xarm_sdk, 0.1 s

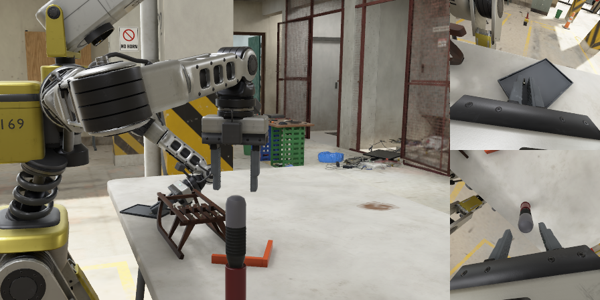R 312 -345 249, 0 0 -100, 87 -50 0, 56. L 291 329 18, -88 -2 -47, -2 100 -1, 11. Base. Camera 22 -1134 447, 32 93 -16, 95 -32 0
right.set_servo_cartesian([312.1, -344.9, 248.9, -179.9, 0.1, 60.0])
right.set_gripper_position(432)
left.set_servo_cartesian([291.3, 329.0, 17.5, -179.3, -61.9, -179.6])
left.set_gripper_position(86)
base.move(0.0, 0.0, 0.0)

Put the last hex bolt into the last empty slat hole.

left.set_servo_cartesian([291.3, 329.0, 17.0, -179.3, -61.9, -179.5])
left.set_gripper_position(63)
